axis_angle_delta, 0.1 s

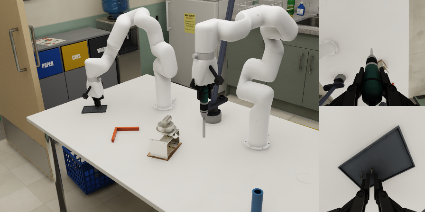R 346 -622 41, -3 0 -100, 24 -97 0, 9. L 403 280 371, 1 1 -100, 97 -24 1, 33. Camera 1446 1161 953, -61 -67 -42, -73 69 -5

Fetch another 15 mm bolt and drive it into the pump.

right position: -0.1 0.0 -0.9; gripper: 0.9
left position: 0.0 0.0 0.1; gripper: 0.0
